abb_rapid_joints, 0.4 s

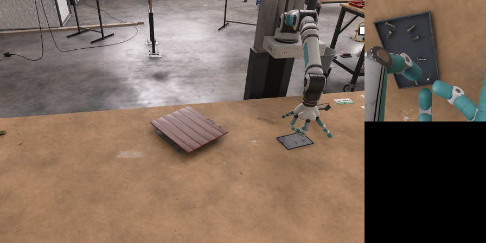R joints 16 67 50 0 64 36, 749 -200 78, -1 1 -100, 61 -80 -1, 21, tips 0 -21 133, 113 -36 129, 11 14 133, -10 14 133, -113 -37 129. Torso joints 672. Base. Camera 1743 -894 864, -82 11 -56, 14 99 0
MoveAbsJ [16.3,67.0,50.1,0.1,63.5,36.1], vmax, fine, tool0;
g_MoveTo 21.1;
Set_thumb [0.0,-20.6,132.5];
Set_index [113.0,-36.5,129.1];
Set_middle [10.5,14.2,132.6];
Set_ring [-10.4,14.0,132.7];
Set_little [-112.7,-36.6,129.3];
Set_torso [672.3];
Set_base [0.0,0.0,0.0];

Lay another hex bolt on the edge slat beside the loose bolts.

MoveAbsJ [17.3,66.5,51.7,0.3,63.3,4.3], vmax, fine, tool0;
g_MoveTo 7.3;
Set_thumb [0.0,-12.4,128.5];
Set_index [109.0,-35.0,132.6];
Set_middle [5.7,8.2,128.6];
Set_ring [-5.9,7.4,128.7];
Set_little [-108.1,-35.1,133.3];
